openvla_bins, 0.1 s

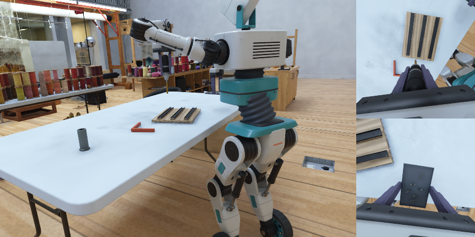R 278 -192 1713, 5 96 26, 57 -24 78, 96. L -69 -261 1384, 5 96 26, 100 -6 3, 37. Base. Camera 409, -5 -96 -26

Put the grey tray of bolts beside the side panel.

128 128 128 128 128 128 160 128 128 128 128 128 128 20 128 128 128
